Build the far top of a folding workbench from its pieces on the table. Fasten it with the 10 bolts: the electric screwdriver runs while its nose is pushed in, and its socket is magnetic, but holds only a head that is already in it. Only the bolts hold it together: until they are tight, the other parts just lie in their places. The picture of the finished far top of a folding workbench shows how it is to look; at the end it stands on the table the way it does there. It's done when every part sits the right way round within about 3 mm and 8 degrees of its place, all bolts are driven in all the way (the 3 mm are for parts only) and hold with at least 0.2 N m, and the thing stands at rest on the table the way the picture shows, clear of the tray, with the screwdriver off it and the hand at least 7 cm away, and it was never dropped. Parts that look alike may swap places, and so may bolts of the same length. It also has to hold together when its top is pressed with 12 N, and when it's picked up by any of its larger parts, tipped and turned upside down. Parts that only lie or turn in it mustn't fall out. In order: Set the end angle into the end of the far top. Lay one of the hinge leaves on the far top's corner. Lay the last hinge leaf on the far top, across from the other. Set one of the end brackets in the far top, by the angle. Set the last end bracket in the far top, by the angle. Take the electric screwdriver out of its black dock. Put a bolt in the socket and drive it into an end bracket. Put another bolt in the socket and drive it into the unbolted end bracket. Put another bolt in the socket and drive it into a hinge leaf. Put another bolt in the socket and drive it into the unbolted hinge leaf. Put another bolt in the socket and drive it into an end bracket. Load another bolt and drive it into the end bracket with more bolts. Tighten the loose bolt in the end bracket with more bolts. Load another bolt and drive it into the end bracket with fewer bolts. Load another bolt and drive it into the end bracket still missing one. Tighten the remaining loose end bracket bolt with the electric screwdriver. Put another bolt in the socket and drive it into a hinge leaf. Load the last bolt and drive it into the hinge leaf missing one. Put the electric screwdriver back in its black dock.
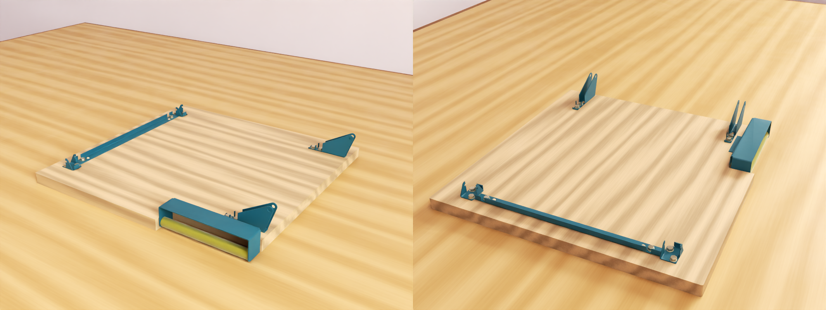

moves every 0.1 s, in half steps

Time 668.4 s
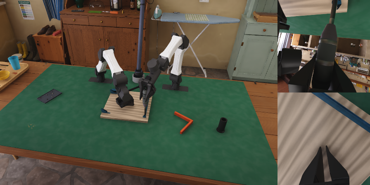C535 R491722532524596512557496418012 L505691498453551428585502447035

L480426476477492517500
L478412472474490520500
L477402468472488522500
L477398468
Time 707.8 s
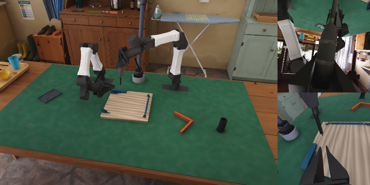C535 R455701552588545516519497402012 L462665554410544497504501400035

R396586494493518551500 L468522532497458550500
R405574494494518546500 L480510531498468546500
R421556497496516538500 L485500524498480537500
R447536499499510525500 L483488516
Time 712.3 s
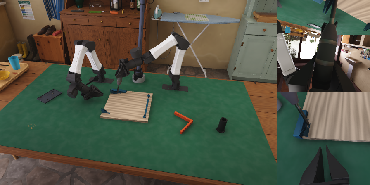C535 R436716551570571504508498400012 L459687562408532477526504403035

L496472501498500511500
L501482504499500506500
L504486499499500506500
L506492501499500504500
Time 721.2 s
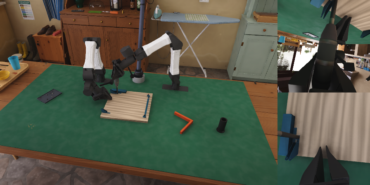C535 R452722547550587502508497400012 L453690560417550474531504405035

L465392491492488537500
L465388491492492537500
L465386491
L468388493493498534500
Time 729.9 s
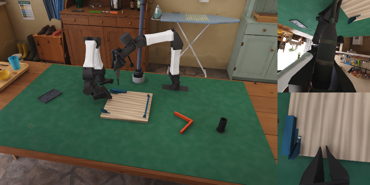C535 R452718547551586502508497400012 L458667552428552453556503417035

R479448490487488505500 L549354442496440517500
R456458487477474509500 L556364455494444518500
R431474484468460513500 L559378460491448516500
R406486482459448517500 L549396471491458516500
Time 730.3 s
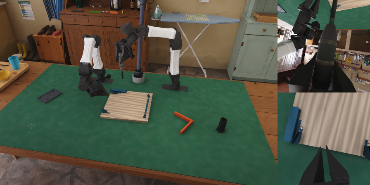C535 R444712545546589498525484404012 L469651545446550432579501439035

R389494481454440522500 L534416478492470518500
R380500485455436526500 L515436486
R375502491459436527500
R372502495465436528500
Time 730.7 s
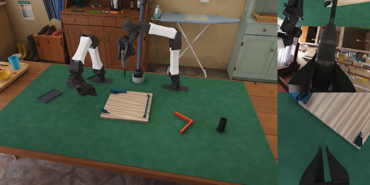C535 R424712542535593488561468428012 L473647544452549427584501445035

R371500500470438529500
R374498503473440528500
R374498505478440529500
R373500509482442529500
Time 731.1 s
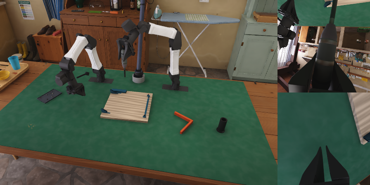C535 R402712543524596484587472460012 L473647544452549427584501445035

R374500513486442528500
R375500519490442527500
R378498521493442526500
R376498525497444525500
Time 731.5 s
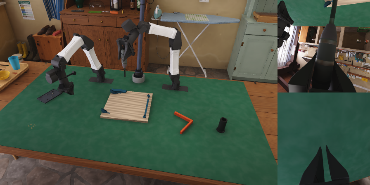C535 R381711546513598484599486495012 L473647544452549427584501445035

R379498527499444523500
R382498530501444522500
R382498532505442521500
R381500536506440519500
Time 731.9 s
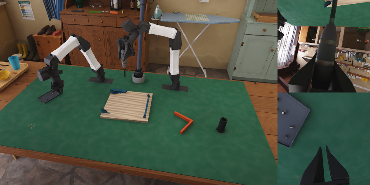C535 R360711551505599488596499528012 L473647544452549427584501445035

R380500541508440519500
R381498545510440516500
R385500546511440514500
R393504544513444512500
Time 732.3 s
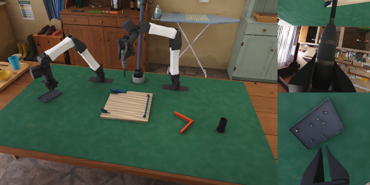C535 R340711558498600494580505560012 L473647544452549427584501445035

R411516540512450510503
R439532532510464506500
R466542522507478503496
R487540513
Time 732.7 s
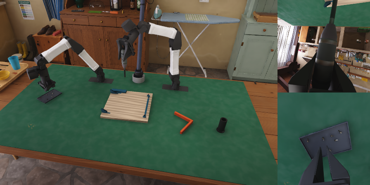C535 R330716563495600498565505575011 L473647544452549427584501445035

R495532507
R499522504
hold
hold
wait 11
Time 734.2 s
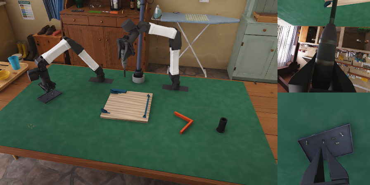C535 R330718563495600498565505576011 L473647544452549427584501445035

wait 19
R499508504
R499514504502504500500
R501520504502508500500
R499528504500510498500
R499530506500512498500
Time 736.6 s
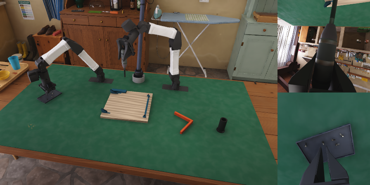C535 R330721563496600499567504574011 L473647544452549427584501445035

R500530502
R500524502500506500500
R500520502
hold
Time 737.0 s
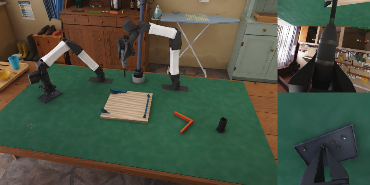C535 R330724563495600498570505571011 L473647544452549427584501445035

R500512502
hold
R501510504502502498489
hold
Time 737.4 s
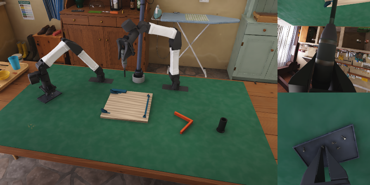C535 R330724563495600498570505571000 L473647544452549427584501445035

hold
hold
hold
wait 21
R500504500
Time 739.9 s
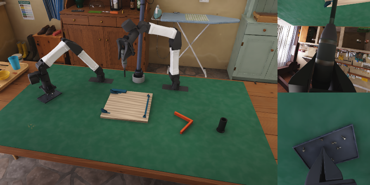C535 R330724563495600498570505571000 L473647544452549427584501445035

R500490500500500500500
R498476498500500500514
R499466496498498500507
R499462494498498500507
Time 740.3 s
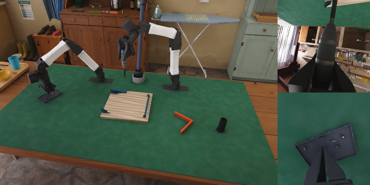C535 R330721563496600498570504572005 L473647544452549427584501445035

R499468496
R499476496
hold
hold
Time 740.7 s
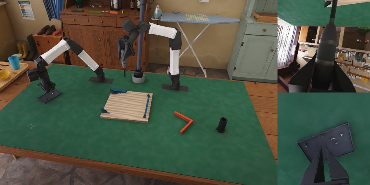C535 R330719563496600498570504572011 L473647544452549427584501445035

hold
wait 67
R500494500498504502505
R500496508500516500500
R503498516500534498500
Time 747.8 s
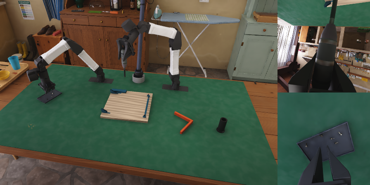C535 R330718564496600498573504568016 L473647544452549427584501445035

R505494521500556498500
R506492525498572498506
R508490525498584498500
R511490524498588498506
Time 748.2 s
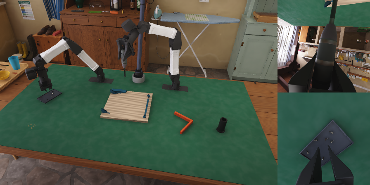C535 R332717567496600499595504531028 L473647544452549427584501445035

R514488519498590498500
R516488515496590499505
R517486511496590499500
R514486507496590499505
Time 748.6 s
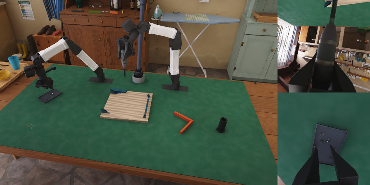C535 R335714570496600498598504478038 L473647544452549427584501445035

R513488503498592498500
R512488499498590498505
R511488495496590499500
R508486492496590499505
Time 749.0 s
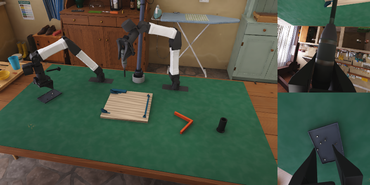C535 R337712570495600499573502431048 L473647544452549427584501445035

R504488489498590498500
R501488485498590498505
R497486484496590499500
R495486485496592499505
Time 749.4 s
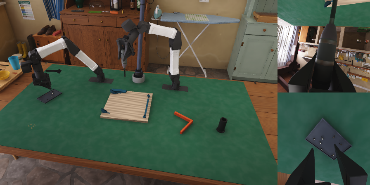C535 R337709567495600499527500404058 L473647544452549427584501445035

R488486484496590499500
R484488483498588498505
R482488483498586498500
R481490486498578498500
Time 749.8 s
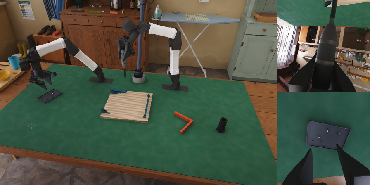C535 R335707564495600499475498403063 L473647544452549427584501445035

R483492489498560498500
R487496495498540498500
R493500497500522498500
R496502501500510498505
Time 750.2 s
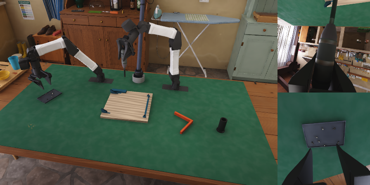C535 R333706563496600499454497411063 L473647544452549427584501445035

hold
R498500500500502500497
hold
hold
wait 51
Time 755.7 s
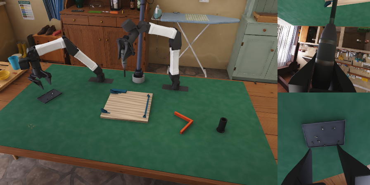C535 R333706563496600499453497412065 L473647544452549427584501445035

R498500500500502500494
R501502494498508500500
R502506483497518503482
R503516475493540504500
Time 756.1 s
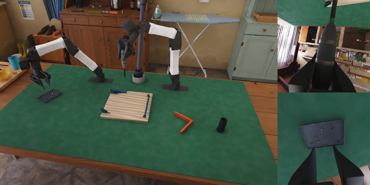C535 R333707562495600498447496415046 L473647544452549427584501445035

R502522465489562506485
R502528461485578507500
R500532461483588506486
R501532469480588504500
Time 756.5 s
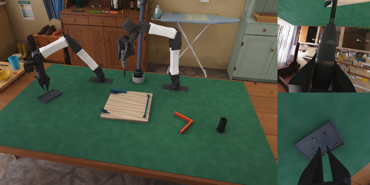C535 R333712555490599493416488448017 L473647544452549427584501445035

R501532475480588502494
R504528483482576502500
R504520489486558501500
R503510493492536500500
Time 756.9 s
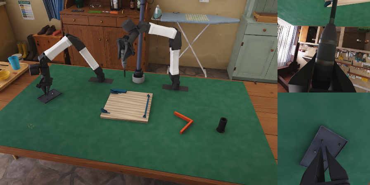C535 R333717553485598490402484488011 L473647544452549427584501445035

hold
hold
R503498497
R503498497498500502500
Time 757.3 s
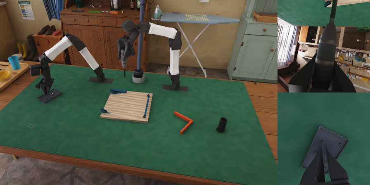C535 R333718553485598490401485493011 L473647544452549427584501445035

hold
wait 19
R500500498500500500500
R500508498505498495500
R500518498510496490500
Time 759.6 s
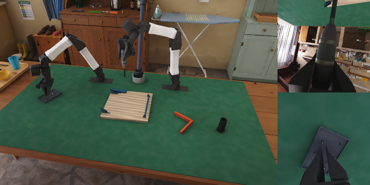C535 R334718553486599490401485493011 L473647544452549427584501445035

R498528500513496485500
R498534500515496482500
R502534502512498487500
R502528500507498492500
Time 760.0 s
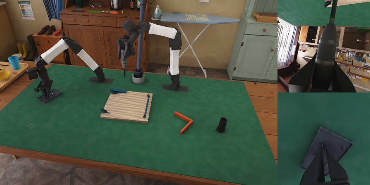C535 R333723553494600497401494490011 L473647544452549427584501445035

R502518500
R500510500
R502510498
R503510497502498500489
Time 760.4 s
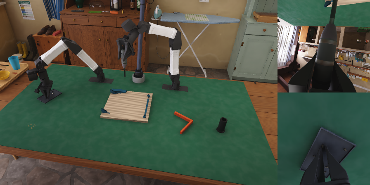C535 R333724553495600498401495490008 L473647544452549427584501445035

hold
hold
hold
hold
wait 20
